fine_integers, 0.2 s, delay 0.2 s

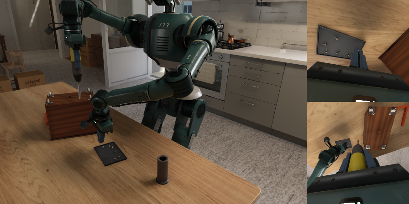R 492 -73 367, 1 0 -100, -18 -98 0, 37. L 478 50 59, -6 -26 -97, -2 -97 26, 2. Base. Camera 886 822 577, -63 -68 -38, -74 68 1
49152,-7276,36727,31259,-2798,92,3723,47765,4956,5936,28808,-403,-764,188,0,0,0

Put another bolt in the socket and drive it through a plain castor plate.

49126,-7283,36867,31256,-2799,99,87,48928,1942,10713,24567,5694,-3513,0,-16,0,2
